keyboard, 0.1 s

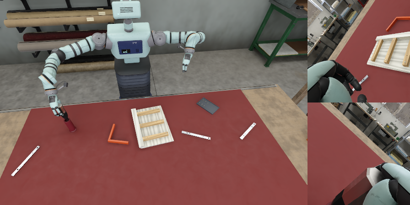R -542 791 617, 12 99 -4, 14 -6 -99, 24, tips 11 17 104, 21 55 106, 3 52 106. L 208 688 894, 0 100 0, 22 0 98, 2, tips 14 -28 91, 15 -51 92, 5 -36 63. Base. Camera 981, 1 75 66, 100 -1 0

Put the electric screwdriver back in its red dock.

R> f2 x15 thumb 1 0 0
